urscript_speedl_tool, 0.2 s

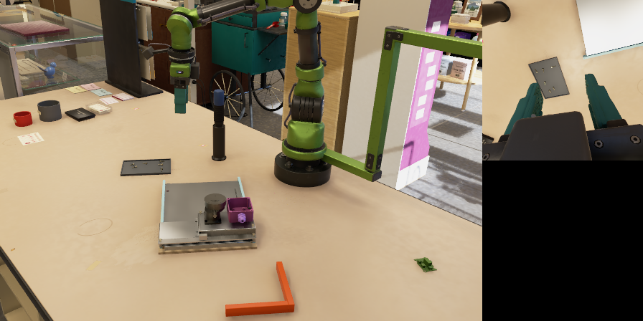R -153 420 1212, -4 100 9, 2 9 -100, 56. Camera 658, 1 44 90, 100 -2 0

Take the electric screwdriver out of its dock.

speedl(in_tool([0.019, -0.052, -0.003, -0.04, 0.05, 0.23]), a=5)
rq_move(102)
